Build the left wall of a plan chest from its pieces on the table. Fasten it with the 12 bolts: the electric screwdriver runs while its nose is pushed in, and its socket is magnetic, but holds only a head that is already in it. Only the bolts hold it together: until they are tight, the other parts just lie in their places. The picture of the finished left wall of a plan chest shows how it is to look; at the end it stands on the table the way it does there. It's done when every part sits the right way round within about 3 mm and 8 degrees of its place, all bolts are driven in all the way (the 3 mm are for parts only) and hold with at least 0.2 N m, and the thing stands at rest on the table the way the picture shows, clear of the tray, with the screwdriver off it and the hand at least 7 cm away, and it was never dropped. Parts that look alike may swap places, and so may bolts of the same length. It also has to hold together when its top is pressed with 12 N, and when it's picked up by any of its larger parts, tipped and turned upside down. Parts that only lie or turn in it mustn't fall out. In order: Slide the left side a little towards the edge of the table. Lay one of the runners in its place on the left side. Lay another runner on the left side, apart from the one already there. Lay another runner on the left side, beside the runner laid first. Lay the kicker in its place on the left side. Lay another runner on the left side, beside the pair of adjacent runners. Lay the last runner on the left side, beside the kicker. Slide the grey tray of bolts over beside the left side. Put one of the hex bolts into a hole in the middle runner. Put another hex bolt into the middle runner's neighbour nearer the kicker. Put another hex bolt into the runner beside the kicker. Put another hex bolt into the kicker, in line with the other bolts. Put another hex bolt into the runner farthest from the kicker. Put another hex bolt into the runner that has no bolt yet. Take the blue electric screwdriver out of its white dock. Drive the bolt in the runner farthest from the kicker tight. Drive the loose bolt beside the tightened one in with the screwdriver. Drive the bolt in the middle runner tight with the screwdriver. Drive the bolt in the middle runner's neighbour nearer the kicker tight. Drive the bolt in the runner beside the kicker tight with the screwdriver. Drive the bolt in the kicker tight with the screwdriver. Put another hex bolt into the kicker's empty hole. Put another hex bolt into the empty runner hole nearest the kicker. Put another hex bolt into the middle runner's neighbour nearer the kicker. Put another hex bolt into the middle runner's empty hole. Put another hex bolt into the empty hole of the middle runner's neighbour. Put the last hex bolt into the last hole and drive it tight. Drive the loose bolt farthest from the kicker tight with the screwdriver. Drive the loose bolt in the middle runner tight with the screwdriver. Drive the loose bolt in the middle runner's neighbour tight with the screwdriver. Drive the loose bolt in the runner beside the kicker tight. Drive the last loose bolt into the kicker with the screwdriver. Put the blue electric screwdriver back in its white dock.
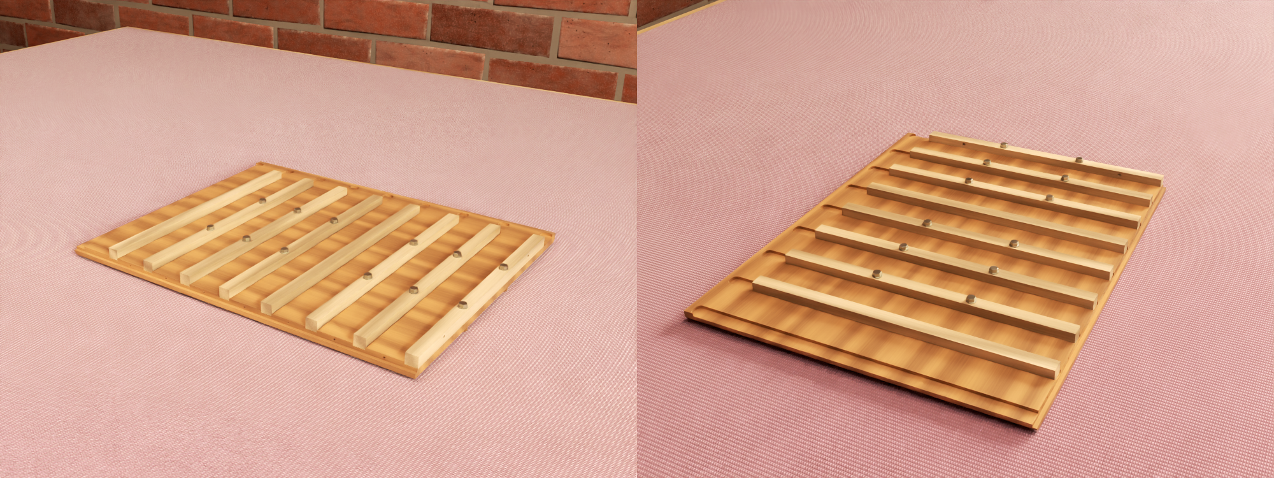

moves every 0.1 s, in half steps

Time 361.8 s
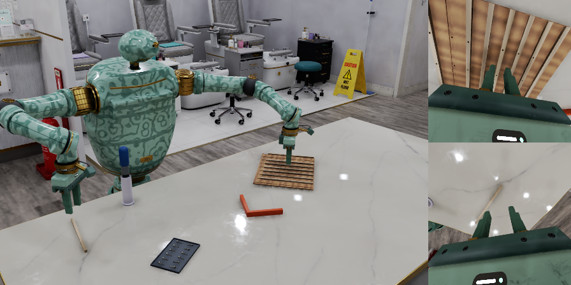C522 R393664528500600500471500404043e336600572 L580687665501600499477499403020e543618726

R476574449498584499500 L468438496500504500500
R476572450498582499500 L457422497500508500500
R478568457498574499500 L451418497500510500500
R484556465498562499503 L447416496501512503500
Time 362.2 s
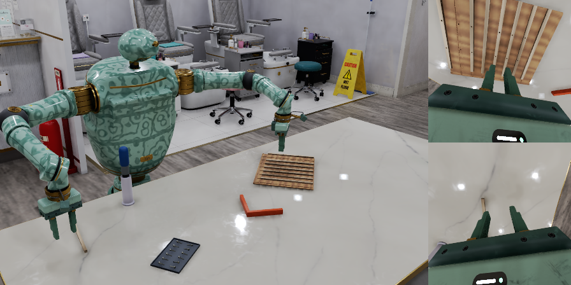C522 R388680518499600500423500436046e341606570 L571671664502600499471499404020e543613731

R489538476498544499500 L445416495501512503500
R492524485498526499500 L443416495501512503500
R496510492498512499500 L443416495501512503500
L445414495501512503500
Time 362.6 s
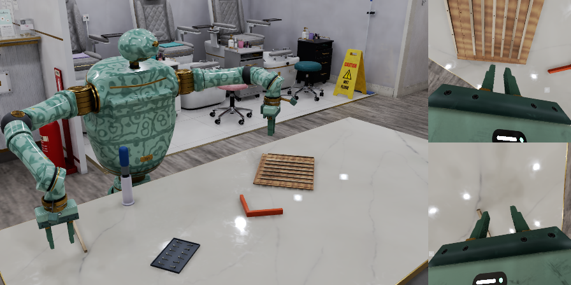C522 R387684515500600500413499451046e343609569 L559652663501600499462499407020e542607734

L444416497499514502500
L446420498499512502500
L454430498501510503500
L466442496502510501500
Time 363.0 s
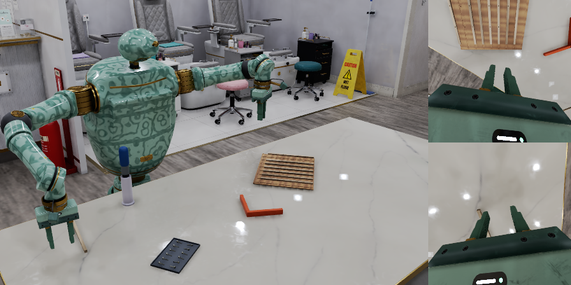C522 R387684515500600499413499451046e343609569 L549636662500600499455499411020e542600733

L477460495
L484476497501504503500
hold
hold
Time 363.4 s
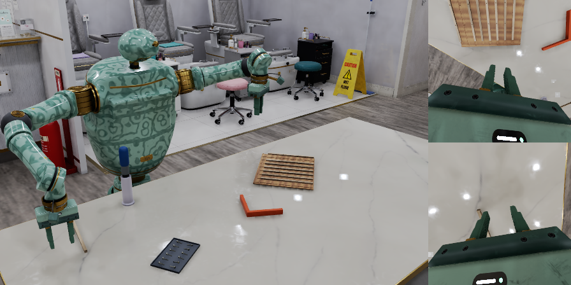C522 R387684515500600499413499451046e343609569 L546632662500600499452499412020e542597731

L500498500
hold
hold
B499501500
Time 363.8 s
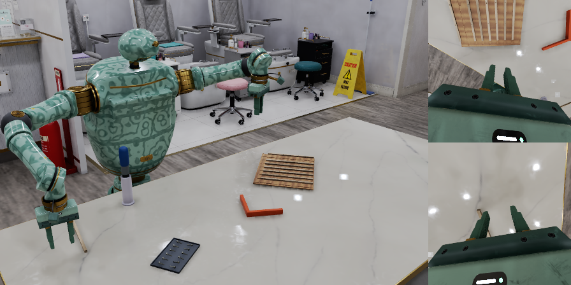C522 R387684515500600499413499451046e343609569 L546632662500600499452499412020e542597731

B495506500
B487514499
B479522498
B473529498
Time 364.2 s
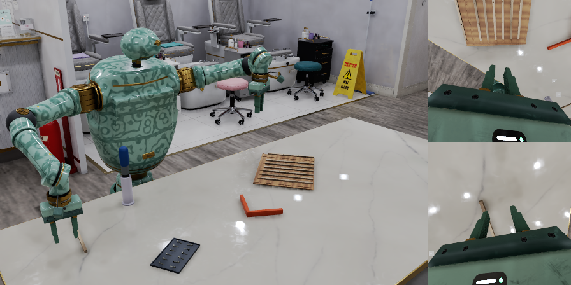C522 R388684525500600500413499451046e344609576 L547632671500600500452499412020e543597738

B469533498
B468533497
B471530497
B476525498
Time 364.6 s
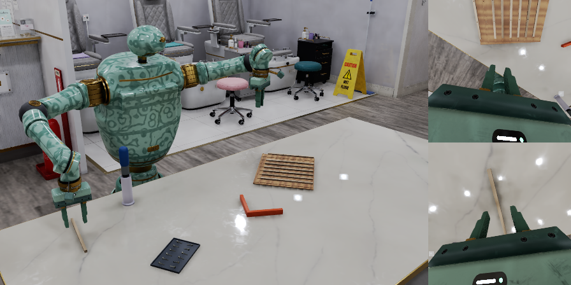C522 R389684544500600499412499452046e346609596 L550632689500600499451499413020e546597756

L499500497 B483518499
B492509500
hold
hold
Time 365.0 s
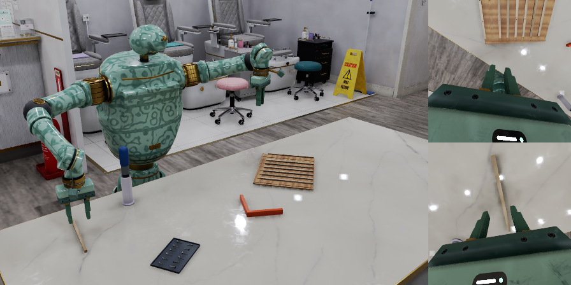C522 R390684548500600499412499452046e346609602 L551632693499600499451499413020e547597763

hold
hold
hold
hold
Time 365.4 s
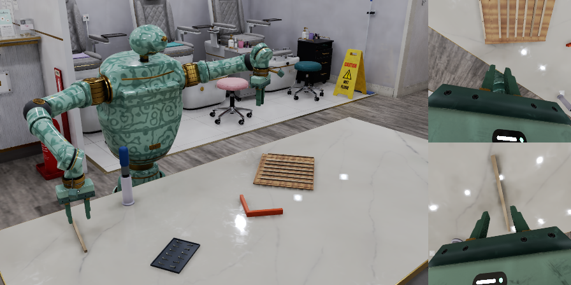C522 R390684548500600499412499452046e346609602 L551632693500600499451499413020e547597763

hold
hold
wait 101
R489498513
R476498528
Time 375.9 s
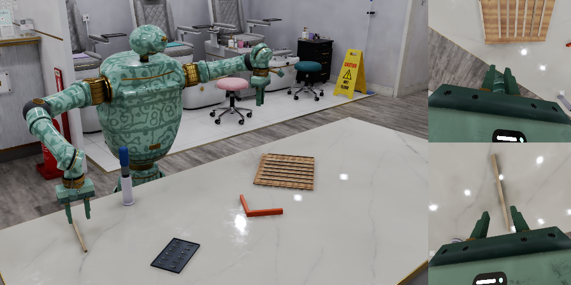C522 R389684549500600499412499452046e345609603 L551632693499600499451499413020e547597763

R467496540
R462496547
R470498541
R480498529
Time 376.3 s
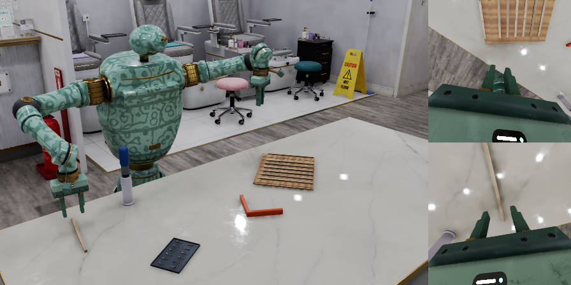C522 R382684558500600499412499452046e334609608 L551632693499600499451499413020e547597763

R491498516
hold
R499500502
hold
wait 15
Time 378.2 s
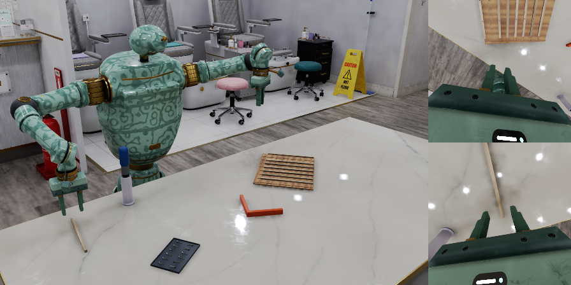C522 R381684560500600499412499452046e332609610 L551632693500600499451499413020e547597763

R500506500500500500490
R497520501
R497534501500500500480
R497546501
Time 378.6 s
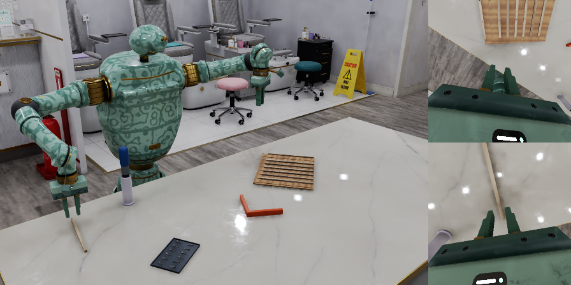C522 R381688560499600500412499452024e333610609 L551632693500600499451499413020e547597763

R500550500
R500542500
R502528501
R500514500
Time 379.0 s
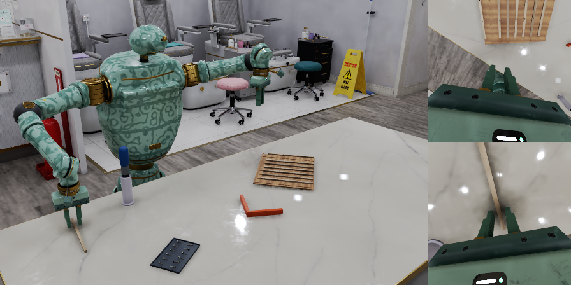C522 R381697560499600500412499452024e335613608 L551632693500600499451499413020e547597763

R500504500498500499503
hold
R500500500500500500495
hold
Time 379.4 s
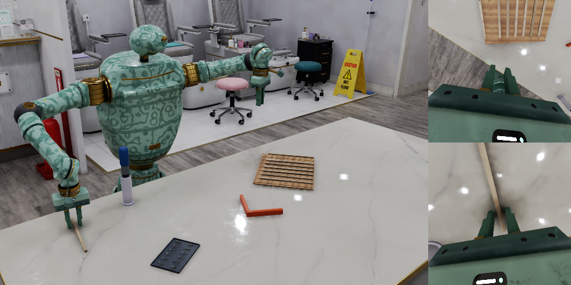C522 R381698560500600499412499452022e336613608 L551632693500600499451499413020e547597763

R499498502500500500478
R499498502
hold
hold
hold
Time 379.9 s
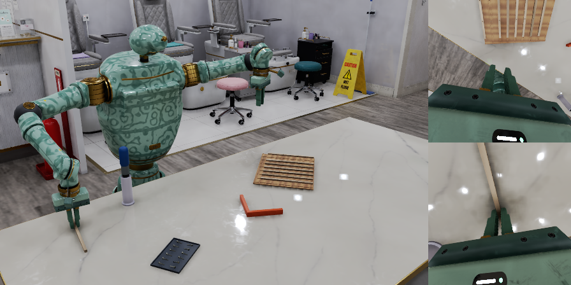C522 R381698560500600499412499452008e336613608 L551632693500600499451499413020e547597763

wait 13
R500496500
R498488499
R499478502
R503464505
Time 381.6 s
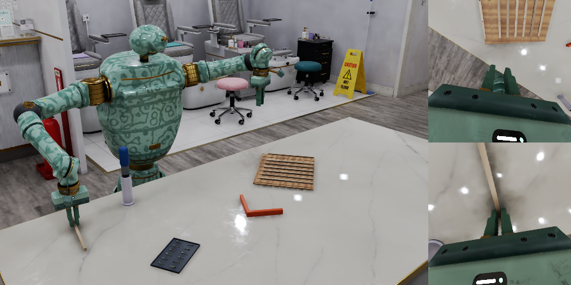C522 R381696560500600499412499452008e335613608 L551632693500600499451499413020e547597763

R506446508
R508424509
R512408510
R515400511e494470505
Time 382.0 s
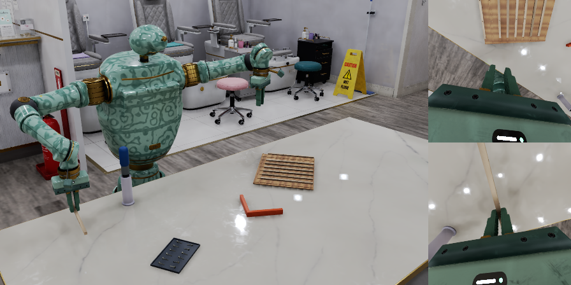C522 R383680561500600499412499452008e331609610 L551632693500600499451499413020e547597763

R515398511
R515400513
R514402515 L494492498
R516400516 L488474490
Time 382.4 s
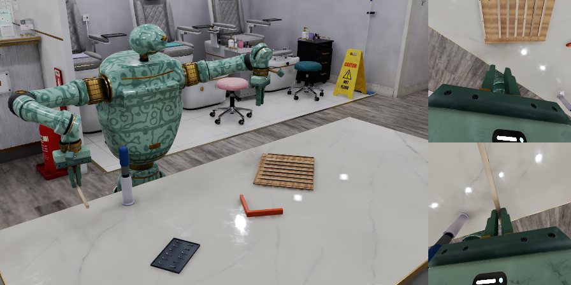C522 R386658564500600499412499452008e330603611 L550631693499600499451499413020e547596762

R525402520503500499500 L476456478499502502504
R537408530506500495500 L457444463496504505500
R549422545509498490500 L441446448491506510500
R561446559513496485500 L428458435486510517500
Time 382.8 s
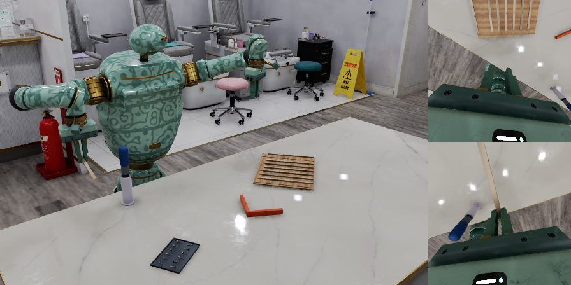C522 R394639571504600502413504452008e333598610 L542621685496600496449495414024e547589755

R570468570514494481500e512488495 L420474429483514522505
R575488576515494480500 L416488427478516523500
R578496577517496478500 L414496427476516524504
R580500578518496476500 L414498427473518525500e505532451
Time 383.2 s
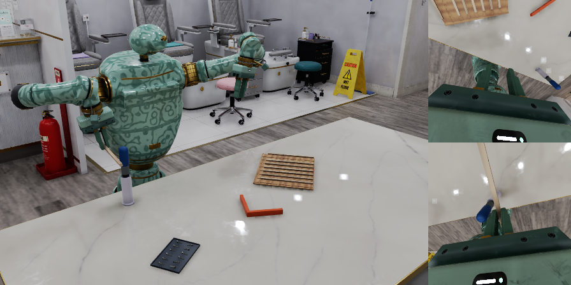C522 R410635586517598513416521450008e336597609 L523617669478596484442474423033e547590744

R581500576516494476500e514506490 L414496427471518525504
R582498574516494476500 L415494429472516523500e502534454
R579490575516496476500 L412488433472516523504
R573498575516496476500 L413498431472514523500
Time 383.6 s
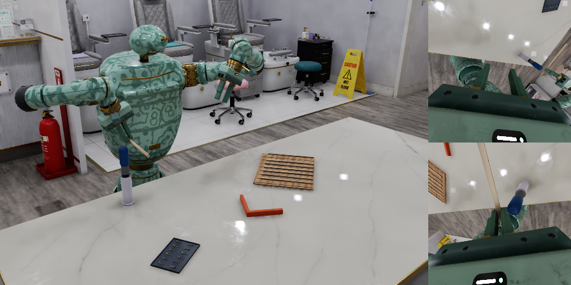C522 R427634602532591524423540450008e340598606 L504616654460586470440450438041e547596733

R576498572517496474500 L418504426471512520504
R577498575517496474500 L421522431473512519500
R579500575514496475500e534508486 L429542440478510516500
R582504572514498477500 L444562451484506510500
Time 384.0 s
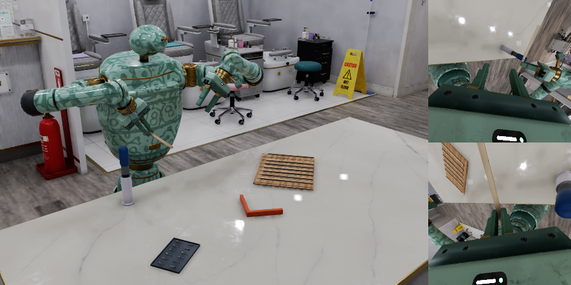C522 R444634618546581535434558453008e347600603 L487620638446574460443433453045e545606722

R579516569513498479500 L459572464488502505500
R572534565510498482500 L474576475
R560544557506498487500 L486562483
R546550546504500493500e542520488 L492542491
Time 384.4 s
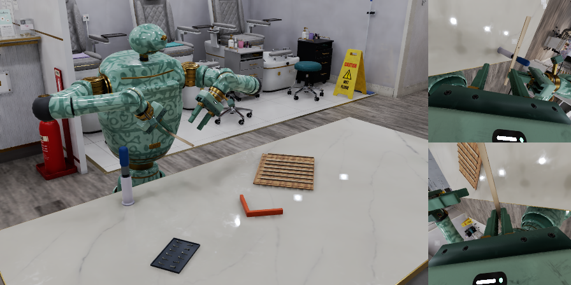C522 R459641631555573541442568456008e357605599 L481635632444571457444429457045e543617718

R533544534 L494524498
R521532519
R511520512501500498500
L497498501499500502500
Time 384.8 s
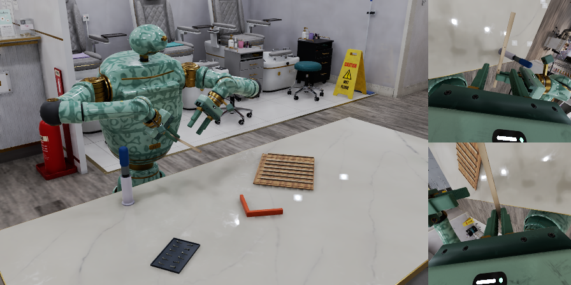C522 R464648636556572542443570457008e363607598 L480638632444570457444429458045e543619718

hold
L500500500
hold
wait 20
L498500499500500500492
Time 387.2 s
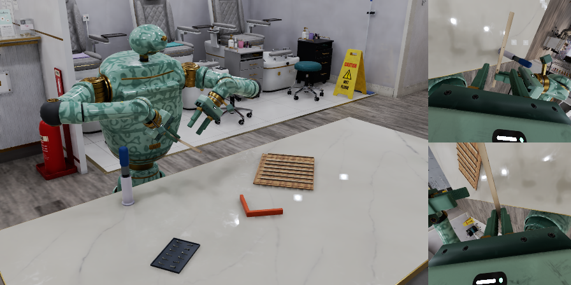C522 R464648636556571542443570457008e363608598 L480638632443570457444429458045e543619718

L492508493
L483520486500500500484
L476532478
L471536472
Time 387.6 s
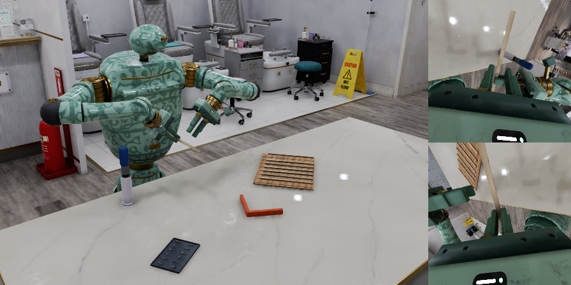C522 R464648636556571542443570457008e363608598 L477642628443570457444429458024e541622715

L474532477
L480526485
L486516491
L492508498500500500503
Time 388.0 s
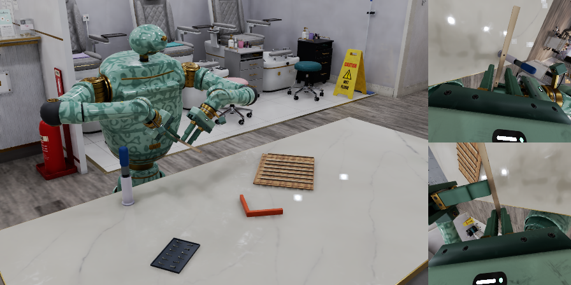C522 R464648636556571542443570457008e363608598 L472648624443570457444429458024e538625710

hold
L498500499500500500495
L498498499500500500473
hold
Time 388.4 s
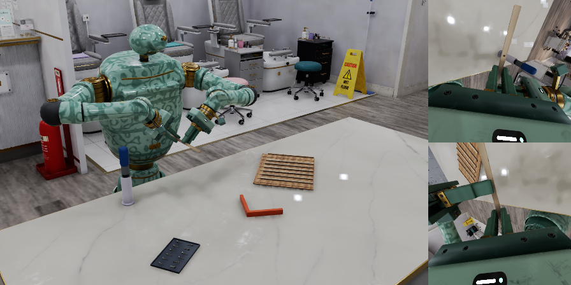C522 R464648636556571542443570457008e363608598 L472649624443570457444429458008e538625710

hold
hold
hold
hold
hold
hold
hold
hold
hold
hold
L499500502500500500500
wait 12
R500500500500500500522
hold
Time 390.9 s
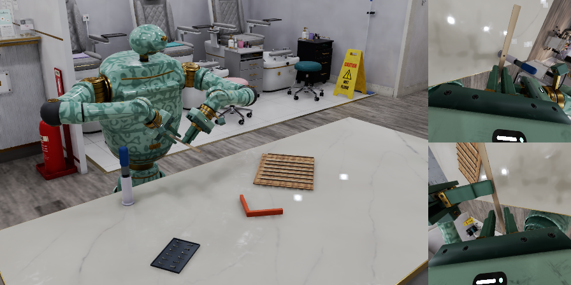C522 R464649636556571542443570457030e363608598 L472649624443570457444429458008e538625710

hold
hold
R497496501
R492490498
R485484493
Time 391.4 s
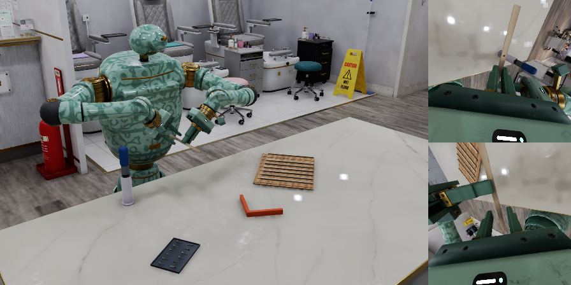C522 R464648636556571542443570457030e362607598 L472649624443570457444429458008e538625710

R479476487
R472466483 L506500502499502496500
R468454475 L525506508502506486500
R465452472497500501500 L550512516503510476500
